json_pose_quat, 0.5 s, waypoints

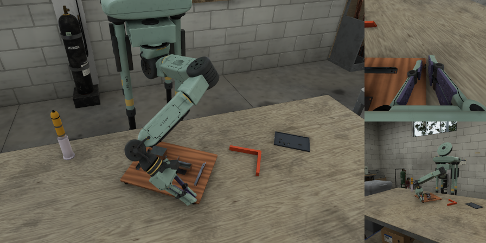R 826 -24 40, 45 62 -63, 81 -59 -1, 15. Base. Camera 1392 -207 779, -78 22 -58, 28 96 -1
{"arm": {"position": [0.826, -0.024, 0.040], "rotation": [0.195, -0.807, -0.407, -0.380], "gripper": 0.015}, "base": [0.000, 0.000, 0.000]}

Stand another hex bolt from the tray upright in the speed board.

{"arm": {"position": [0.825, -0.026, 0.039], "rotation": [0.219, -0.782, -0.395, -0.430]}}
